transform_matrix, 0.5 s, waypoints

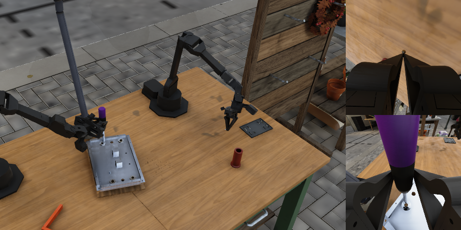R 150 6 928, -25 90 -34, 96 27 1, 31. L 447 522 845, 24 -37 -90, -30 85 -43, 2. Camera 1455 -764 2194, -58 52 -63, 63 77 7
right matrix: -0.102 0.963 -0.251 0.150 0.329 0.271 0.904 0.006 0.939 0.009 -0.345 0.928; gripper: 0.031
left matrix: -0.922 -0.302 0.242 0.447 -0.376 0.849 -0.372 0.522 -0.093 -0.434 -0.896 0.845; gripper: 0.002

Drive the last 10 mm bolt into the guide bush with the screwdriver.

right matrix: -0.098 0.965 -0.244 0.150 0.331 0.262 0.906 0.006 0.939 0.008 -0.345 0.929; gripper: 0.021
left matrix: -0.877 -0.440 0.195 0.427 -0.462 0.658 -0.594 0.434 0.134 -0.611 -0.780 0.855; gripper: 0.000
